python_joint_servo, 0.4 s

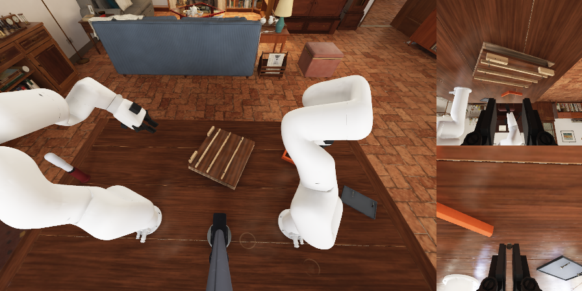R joints 56 33 -83 130 26 65 133, 398 -501 106, -30 0 -95, 3 -100 0, 7. L joints 24 -20 -42 134 26 75 65, 414 328 250, 0 -64 -77, 100 0 0, 30. Camera -87 2 799, 59 2 -81, 3 -100 0
right.servo_j([0.972, 0.572, -1.453, 2.266, 0.452, 1.134, 2.314])
right.gripper.move(0.007)
left.servo_j([0.415, -0.345, -0.734, 2.339, 0.456, 1.301, 1.128])
left.gripper.move(0.030)

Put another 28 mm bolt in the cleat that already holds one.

right.servo_j([1.323, 0.521, -1.578, 2.332, 0.533, 1.038, 2.358])
right.gripper.move(0.008)
left.servo_j([0.415, -0.346, -0.733, 2.340, 0.456, 1.300, 1.128])
